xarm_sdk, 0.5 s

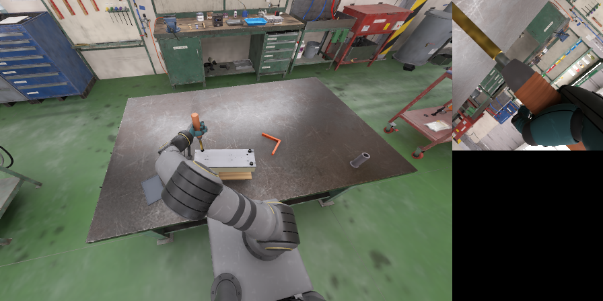R 508 123 1065, 22 -97 -9, 97 22 -6, 0, tips 30 54 86, 17 30 59, 5 29 58. Base. Camera 11 145 1544, 58 -12 -80, -20 -98 0
arm.set_servo_cartesian([507.9, 123.5, 1064.7, -145.6, 83.9, 137.2])
arm.set_gripper_position(0)
arm.move_thumb(30.1, 53.5, 86.5)
arm.move_index(16.8, 30.1, 59.2)
arm.move_middle(4.8, 29.4, 58.2)
base.move(0.0, 0.0, 0.0)

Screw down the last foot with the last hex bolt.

arm.set_servo_cartesian([500.5, 126.6, 1064.4, -156.5, 85.9, 126.4])
arm.move_thumb(28.5, 55.0, 85.0)
arm.move_index(18.2, 38.2, 46.3)
arm.move_middle(4.3, 39.6, 46.6)
base.move(0.0, 0.2, 0.0)
